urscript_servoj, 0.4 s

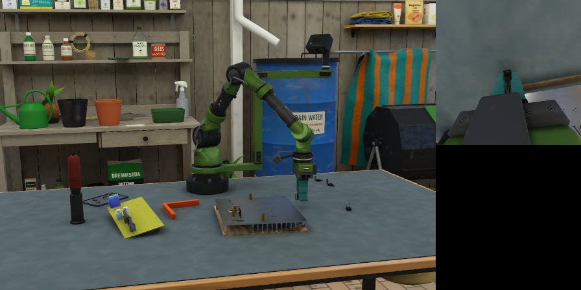R joints -26 33 19 105 -28 52 -44, 317 278 41, 1 0 -100, 99 -11 1, 16. Camera 1863 -316 510, -97 19 -17, 19 98 -1
servoj([-0.4618, 0.5776, 0.3291, 1.8282, -0.4965, 0.9032, -0.7674])
rq_move(213)

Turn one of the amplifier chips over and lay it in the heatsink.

servoj([-0.3821, 0.4861, 0.3509, 1.8240, -0.4854, 1.0199, -0.9047])
rq_move(223)
